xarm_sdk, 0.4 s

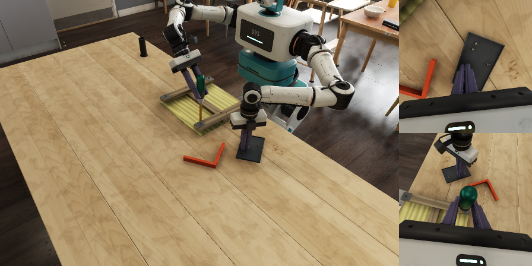R 531 97 186, -7 62 -78, 99 11 0, 32. L 471 304 15, 0 0 -100, -90 45 0, 2. Base. Camera 1138 889 839, -46 -61 -65, -80 60 -1
right.set_servo_cartesian([531.4, 96.9, 186.0, -180.0, -38.5, 96.1])
right.set_gripper_position(211)
left.set_servo_cartesian([470.6, 304.1, 15.1, -179.8, 0.1, -116.5])
left.set_gripper_position(12)
base.move(0.0, 0.0, 0.0)

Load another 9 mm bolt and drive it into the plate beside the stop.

right.set_gripper_position(0)
left.set_servo_cartesian([469.4, 302.6, 19.1, -179.9, -0.4, -116.0])
left.set_gripper_position(0)
base.move(0.1, 0.0, 0.0)
